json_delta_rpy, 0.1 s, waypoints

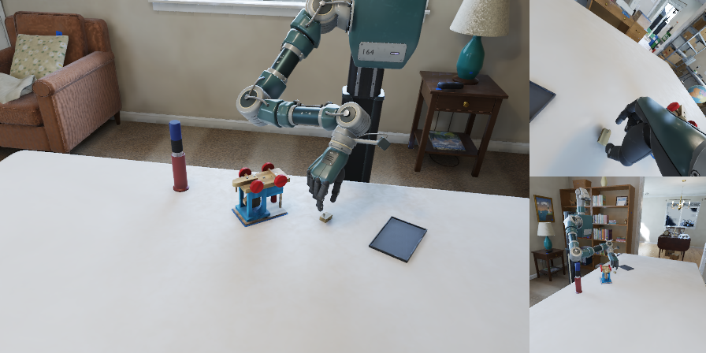R 486 -106 54, 0 0 -100, 83 -56 0, 24, tips 15 19 124, 15 74 125, 6 44 74, -10 41 66, -21 39 59. Base. Camera 1398 -135 662, -85 -13 -51, -15 99 1

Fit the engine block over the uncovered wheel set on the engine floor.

{"arm": {"position": {"x": -0.3, "y": 0.3, "z": -6.4}, "rotation": {"roll": -0.1, "pitch": 0.1, "yaw": 0.7}, "thumb": {"thumb_x": 0.2, "thumb_y": 0.1, "thumb_z": 0.0}, "index": {"index_x": -0.1, "index_y": 0.1, "index_z": 0.0}, "middle": {"middle_x": -0.4, "middle_y": 0.2, "middle_z": -0.7}, "ring": {"ring_x": 0.0, "ring_y": 0.0, "ring_z": 0.1}, "little": {"little_x": 0.1, "little_y": 0.0, "little_z": 0.1}}, "base": {"forward": -0.1, "left": 0.5, "turn_left": 0.0}}
